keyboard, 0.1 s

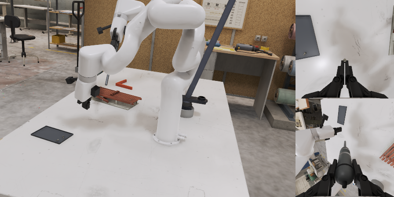R -144 239 1358, -7 76 -65, 8 65 76, 35. L -229 462 1112, -10 93 36, 46 -27 84, 2. Camera 593, 4 35 94, 99 -10 0

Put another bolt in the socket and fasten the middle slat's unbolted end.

R> x15 L> d3 r1 w3 i1 e4 x2
